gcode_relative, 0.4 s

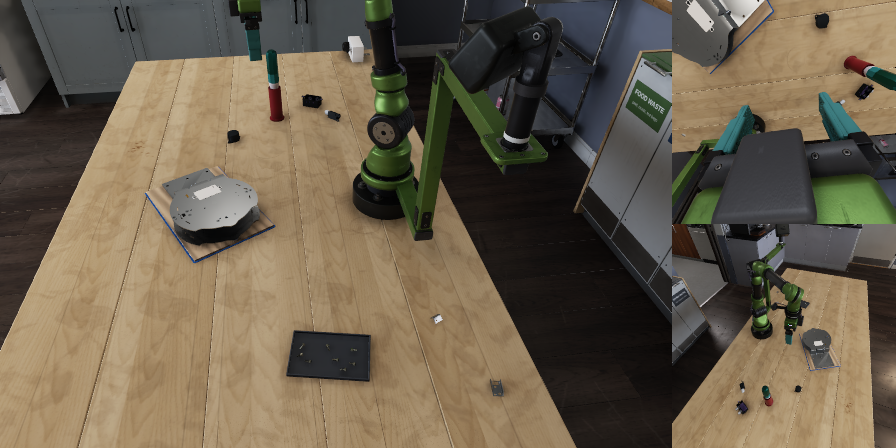R 300 -217 329, 0 0 -100, 7 -100 0, 94. Camera 250 957 765, -9 -75 -65, -99 13 0

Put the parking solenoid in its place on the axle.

G91 G1 X24.0 Y-29.4 Z-54.6 A0.2 B0.2 C14.1 S64.0
